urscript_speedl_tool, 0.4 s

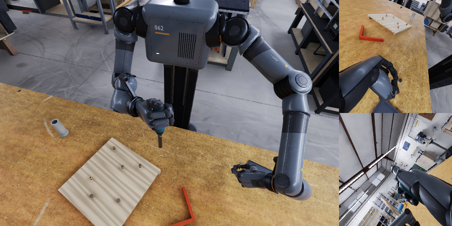R 32 336 305, 97 -23 5, 1 -16 -99, 0, tips 69 94 79, 24 42 82, 6 38 77, -12 31 69. L 326 717 300, 1 64 77, 91 -33 26, 0, tips 16 -40 107, 24 -53 109, 6 -44 69, -13 -41 62. Base. Camera 1542, 1 76 65, 100 -2 0

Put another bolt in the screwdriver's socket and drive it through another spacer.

speedl(in_tool([0.007, -0.008, 0.021, 0.02, 0.00, 0.00]), a=5) # right
rq_move(255) # right
set_thumb([0.000, 0.000, 0.000]) # right
set_index([0.000, 0.000, 0.000]) # right
set_middle([0.000, 0.000, 0.000]) # right
set_ring([0.000, 0.000, 0.000]) # right
speedl(in_tool([0.056, -0.072, -0.012, 0.16, 0.62, -0.27]), a=5) # left
rq_move(255) # left
set_thumb([0.000, 0.000, 0.000]) # left
set_index([0.000, 0.000, 0.000]) # left
set_middle([0.000, 0.000, 0.000]) # left
set_ring([0.000, 0.000, 0.000]) # left
set_base([0.000, 0.000, 0.000])
